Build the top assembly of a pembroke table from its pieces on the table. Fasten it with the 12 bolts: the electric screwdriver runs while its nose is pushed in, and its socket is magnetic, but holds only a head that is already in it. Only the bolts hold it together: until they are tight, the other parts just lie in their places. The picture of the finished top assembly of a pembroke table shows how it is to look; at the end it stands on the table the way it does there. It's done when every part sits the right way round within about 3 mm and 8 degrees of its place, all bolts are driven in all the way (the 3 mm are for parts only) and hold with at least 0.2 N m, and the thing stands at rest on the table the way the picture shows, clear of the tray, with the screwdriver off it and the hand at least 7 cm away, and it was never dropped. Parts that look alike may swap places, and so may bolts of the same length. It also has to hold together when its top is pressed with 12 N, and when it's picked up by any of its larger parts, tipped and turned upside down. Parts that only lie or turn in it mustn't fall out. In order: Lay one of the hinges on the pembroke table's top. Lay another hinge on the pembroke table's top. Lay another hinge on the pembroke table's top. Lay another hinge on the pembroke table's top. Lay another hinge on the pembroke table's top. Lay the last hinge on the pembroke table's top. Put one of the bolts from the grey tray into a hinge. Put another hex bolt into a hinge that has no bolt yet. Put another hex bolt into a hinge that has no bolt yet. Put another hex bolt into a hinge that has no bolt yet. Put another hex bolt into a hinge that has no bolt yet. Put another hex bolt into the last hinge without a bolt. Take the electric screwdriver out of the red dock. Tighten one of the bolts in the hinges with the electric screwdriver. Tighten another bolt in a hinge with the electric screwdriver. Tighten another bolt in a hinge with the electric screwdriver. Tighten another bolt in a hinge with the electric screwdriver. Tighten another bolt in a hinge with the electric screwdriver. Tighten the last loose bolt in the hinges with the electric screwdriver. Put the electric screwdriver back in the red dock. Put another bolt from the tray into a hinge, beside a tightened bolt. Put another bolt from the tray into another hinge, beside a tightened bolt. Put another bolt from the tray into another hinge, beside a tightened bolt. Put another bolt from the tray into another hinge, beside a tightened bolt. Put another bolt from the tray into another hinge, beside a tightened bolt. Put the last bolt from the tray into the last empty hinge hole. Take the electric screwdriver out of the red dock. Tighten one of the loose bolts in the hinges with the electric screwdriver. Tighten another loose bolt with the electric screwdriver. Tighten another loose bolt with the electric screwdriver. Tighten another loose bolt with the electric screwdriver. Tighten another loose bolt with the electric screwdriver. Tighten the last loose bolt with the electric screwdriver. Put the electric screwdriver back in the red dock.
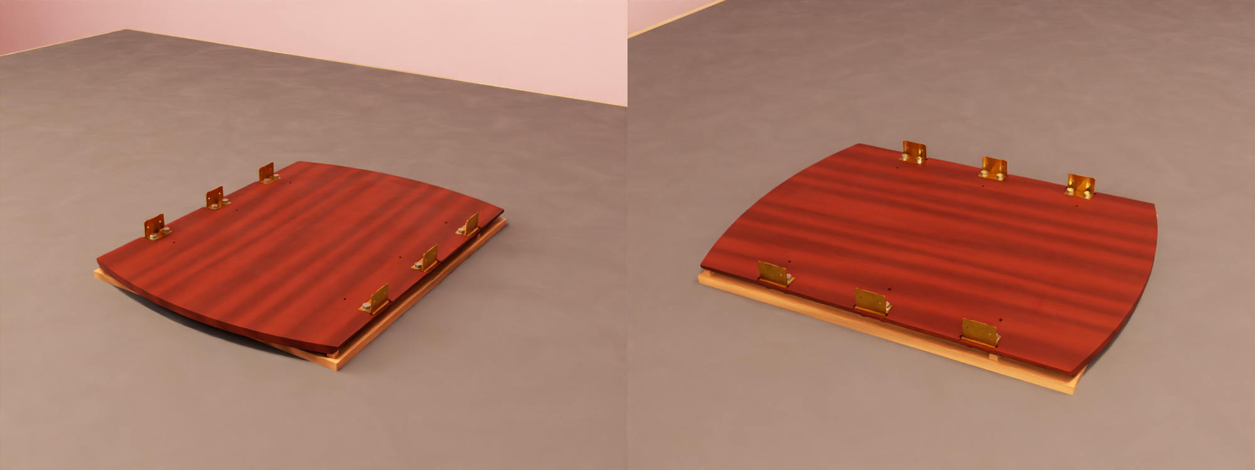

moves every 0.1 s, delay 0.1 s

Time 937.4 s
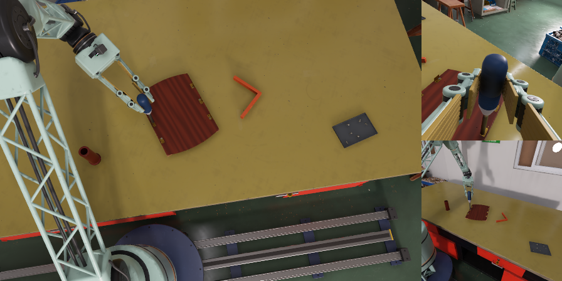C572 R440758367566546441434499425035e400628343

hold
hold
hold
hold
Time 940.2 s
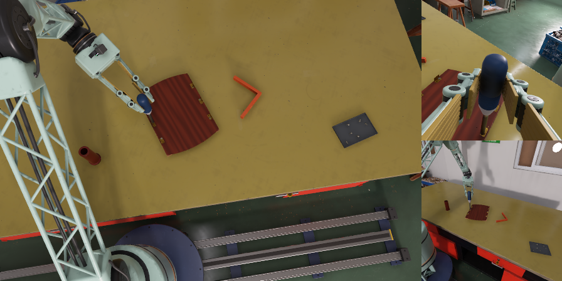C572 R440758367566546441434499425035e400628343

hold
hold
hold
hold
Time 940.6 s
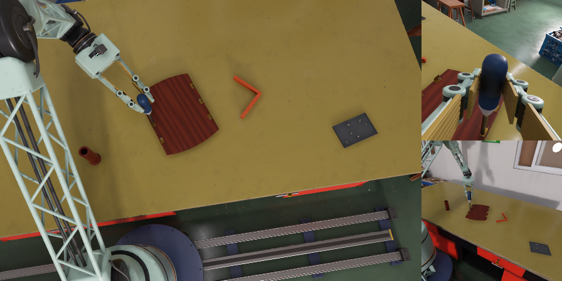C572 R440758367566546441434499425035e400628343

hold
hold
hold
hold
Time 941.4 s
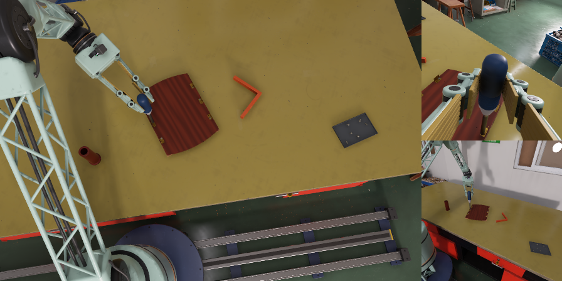C572 R440758367566546441434499425035e400628343

hold
hold
hold
hold
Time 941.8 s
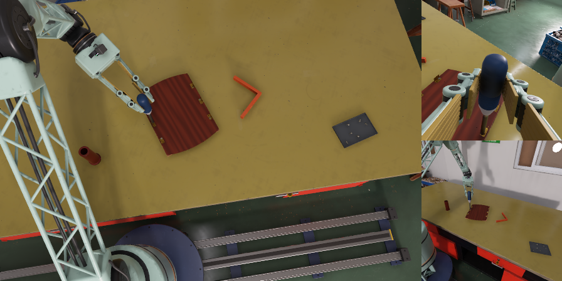C572 R440758367566546441434499425035e400628343

hold
hold
hold
hold
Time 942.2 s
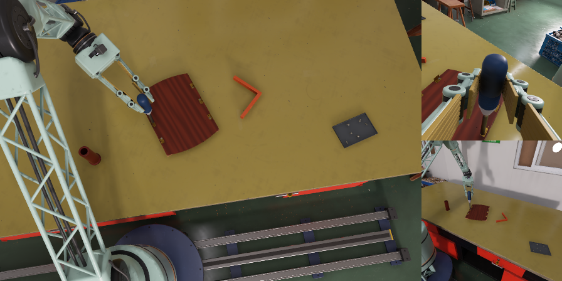C572 R440758367566546441434499425035e400628343

R500501500
R500502500
R500503500
R500503500
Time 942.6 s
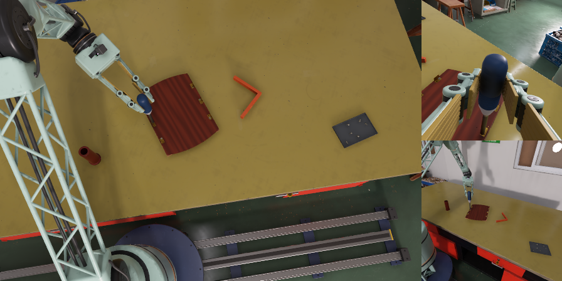C572 R440759367566546441434499425035e400628343

R500503500
R500503500
R500503499
R500503499
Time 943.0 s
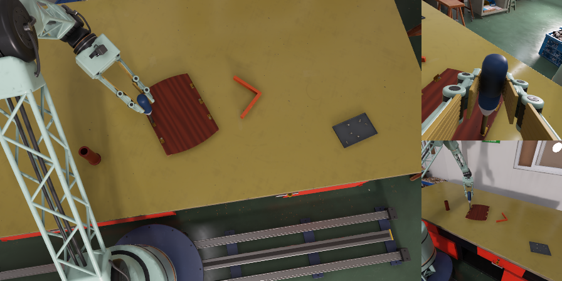C572 R440759367566546441434499425035e400629343

hold
R500503500
hold
hold
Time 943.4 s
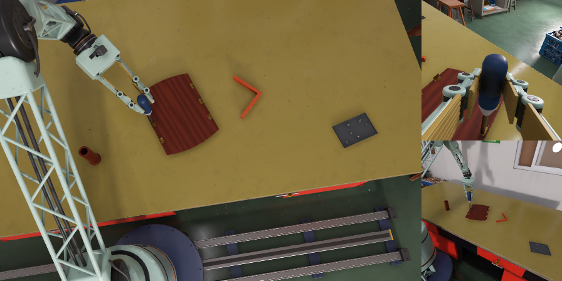C572 R440760367566546441434499425035e400629344

R501503500
hold
hold
hold
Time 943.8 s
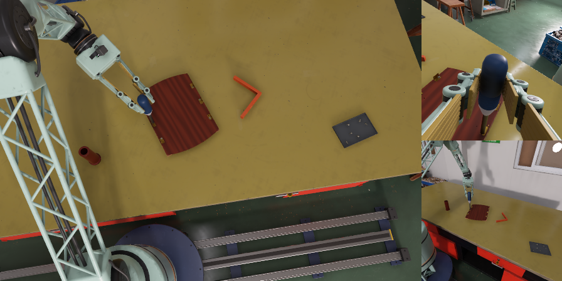C572 R440760367566546441434499425035e400629344

R500503500
hold
R500503500
hold
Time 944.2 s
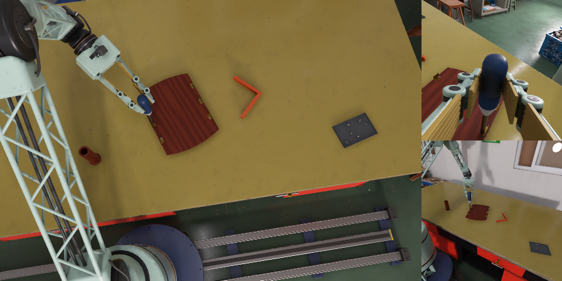C572 R440760367566546441434499425035e400629344

hold
hold
R500503500
hold
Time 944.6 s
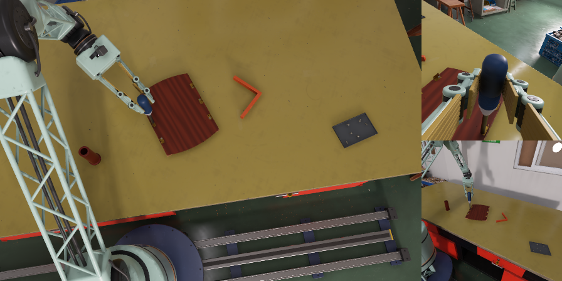C572 R440760367566546441434499425035e400630344

hold
R501503499
hold
hold
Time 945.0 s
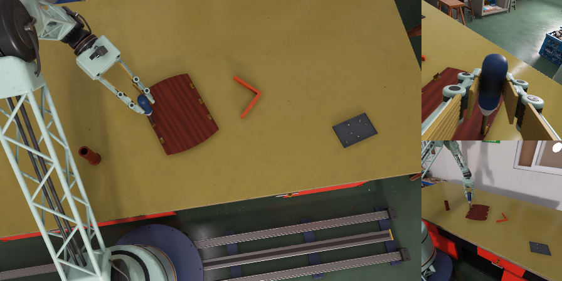C572 R440761367566546441434499425035e399629344

R500503500
hold
hold
hold
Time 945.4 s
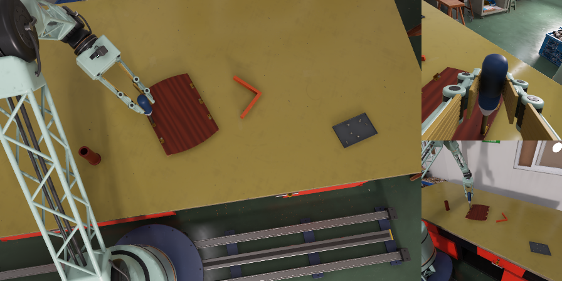C572 R440761367566546441434499425035e400630344

hold
hold
hold
hold
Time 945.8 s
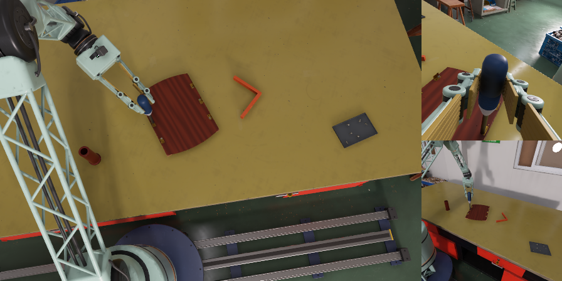C572 R440761367566546441434499425035e399630344

hold
hold
hold
hold
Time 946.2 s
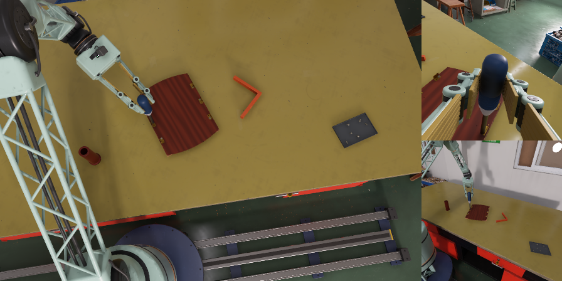C572 R440761367566546441434499425035e399630344

hold
hold
R501502500
R503500501
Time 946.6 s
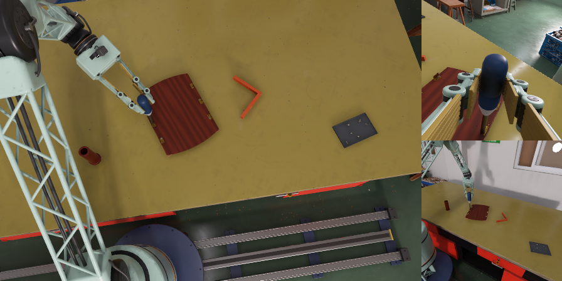C572 R440761367566546441434499425035e399630344

R506498503500500501500
R511499505498500504500
R516501508497500506500
R519502510496500508500
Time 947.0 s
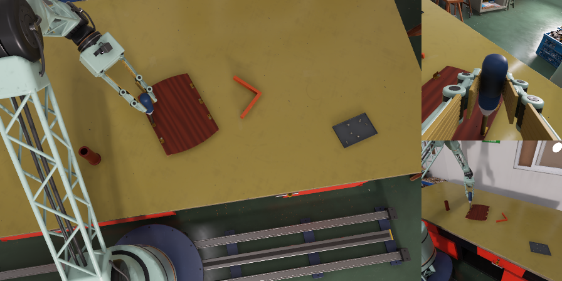C572 R443760368563548439434492426035e402629344

R520504510496499509500
R520505511495499510500
R519505510495498510500
R517506509496498510500
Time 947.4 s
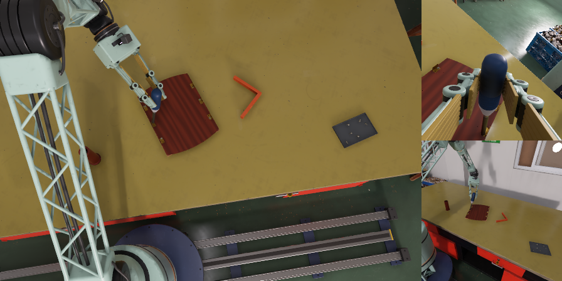C572 R451761372554552434436474428035e412631347

R513505506497498508500
R509503504498498506500
R505502503498498504500
R502500501
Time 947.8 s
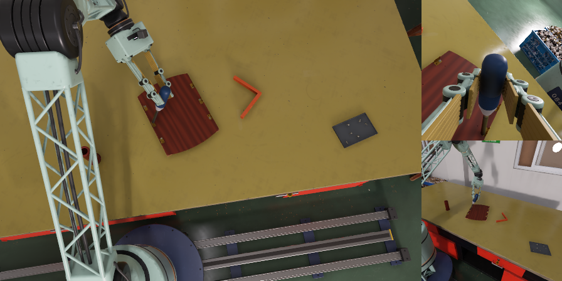C572 R457763375547555431441462429035e420633350

hold
R499497500500500500500
R500496500
R501495501
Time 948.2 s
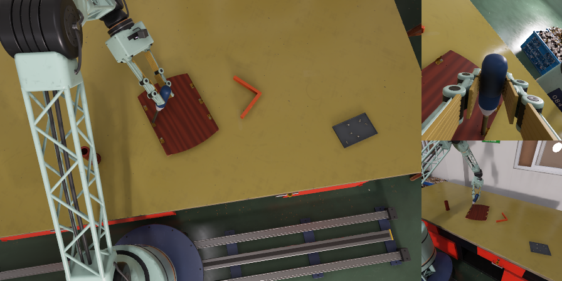C572 R456763375548555431441462429035e419633349

R502495500500500500500
R501494498501500498500
R499493493502500496500
R496492486503500493500
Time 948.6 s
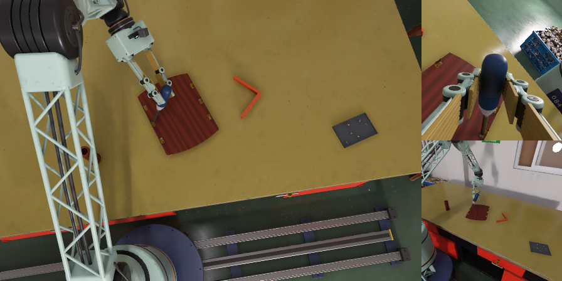C572 R457761375548555432440463429035e420632348

R494492478505500490500
R492493472507500487500
R491493469507500486500
R491495469507500486500
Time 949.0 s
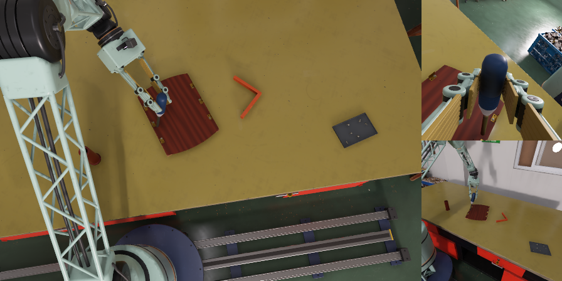C572 R455758365557552437436480426035e415625342

R491496472506501488500
R493498478505502491500
R495498485503502494500
R496500492501502497500
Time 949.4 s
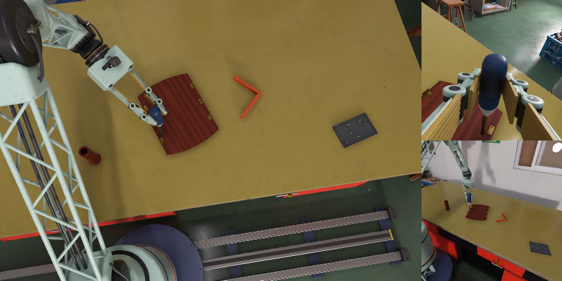C572 R452757354566548442434498424035e407620337

R496501496
R497501498
R498500499
R499500500
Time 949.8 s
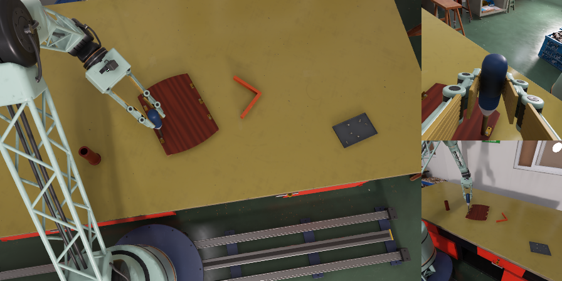C572 R450757352566547441433499425035e406620336

hold
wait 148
R499500498
R499500494
R499500493
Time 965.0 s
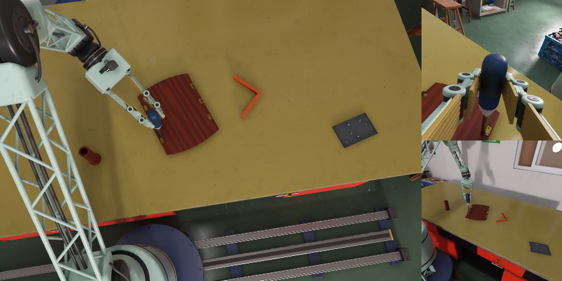C572 R450758352566547441433499425035e405620336

R499500494
R499501498
R500501499
R500501500
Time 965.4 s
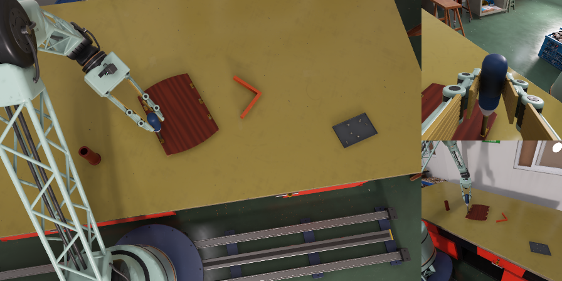C572 R450758350566547441434499425035e405620336

R500501500
hold
hold
hold
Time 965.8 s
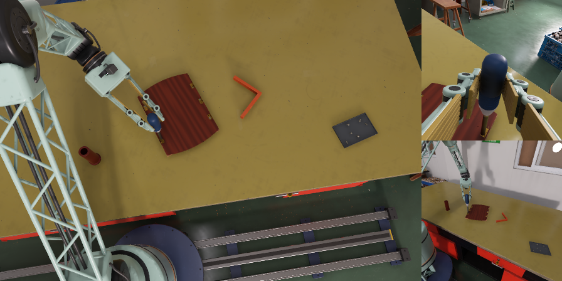C572 R450758350566547441433499425035e405620336

R501501500
hold
R500501501
hold
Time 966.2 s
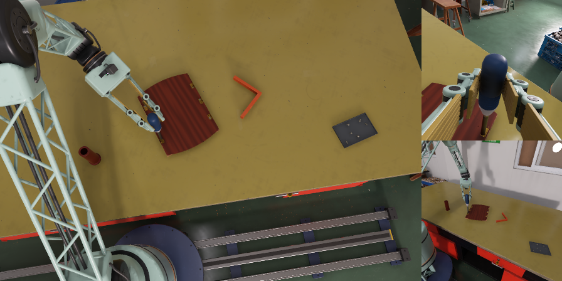C572 R450759350565547441433499425035e405620336

R499500500
R500500499
R500500498
hold
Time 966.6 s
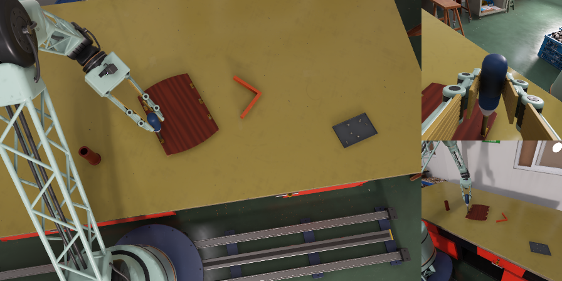C572 R449758350566547441433499425035e405620336

R501501499
R501501500
hold
R500500500
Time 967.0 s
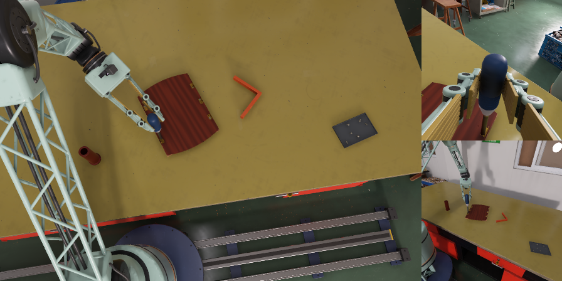C572 R450759350565547441433499425035e405620336

hold
hold
hold
hold
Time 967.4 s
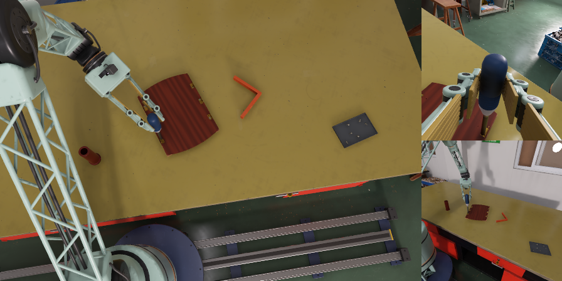C572 R450759350566547441433499425035e405620336

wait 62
R500500500
hold
R500501500
R500502500
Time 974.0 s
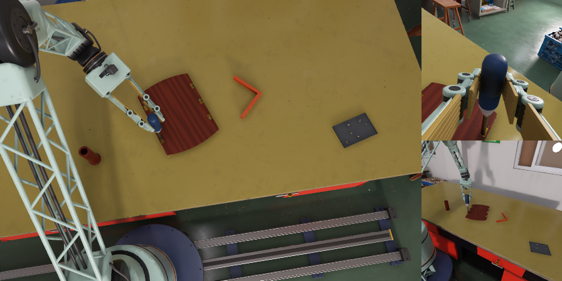C572 R450759350566547441433499425035e405620336

hold
R500503500
R500503500
R500503500
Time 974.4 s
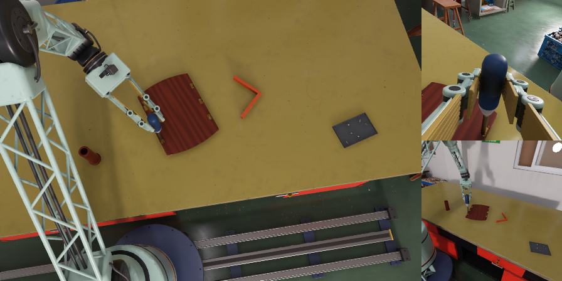C572 R450759350566547441433499425035e405620337

R500503500
hold
R500503500
hold
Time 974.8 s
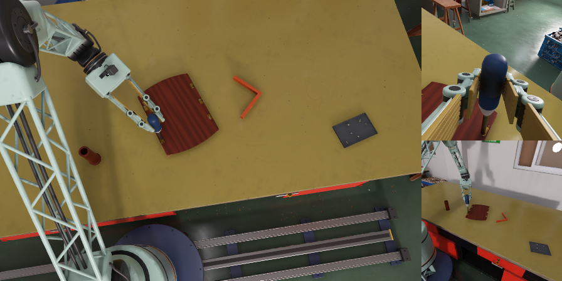C572 R450760350566547441433499425035e405621337

hold
R501503499
hold
R500503500
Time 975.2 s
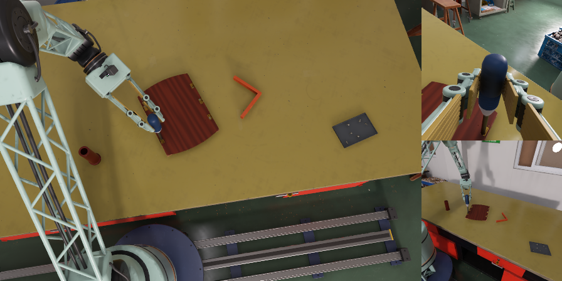C572 R450760350566547441433499425035e405621337

R500503500
hold
hold
R500503500
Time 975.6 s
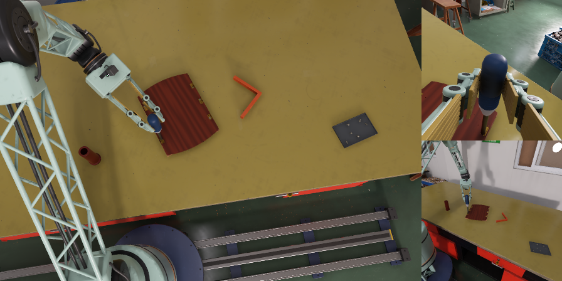C572 R450760350566547441433499425035e405621337

hold
hold
hold
R501503500
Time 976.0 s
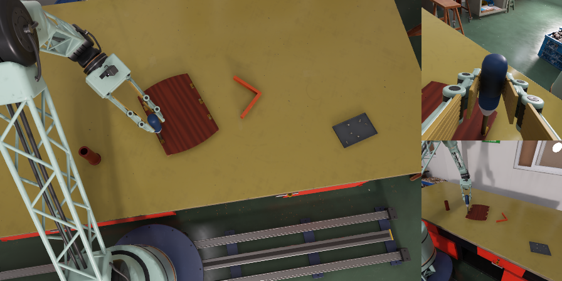C572 R450761350566546441433499425035e405621337

hold
hold
R500503499
hold
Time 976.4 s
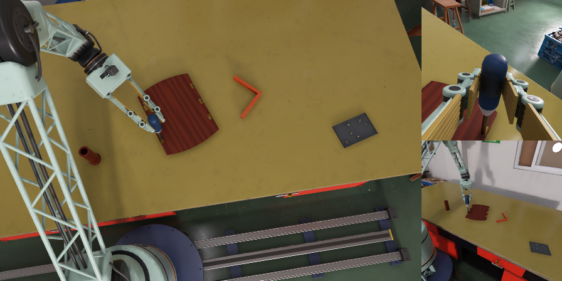C572 R450761350566547441433499425035e405622337

hold
hold
hold
hold
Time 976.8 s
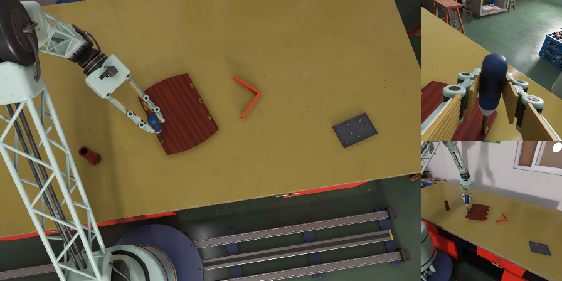C572 R450761350566547441434499425035e405621337

hold
hold
hold
hold
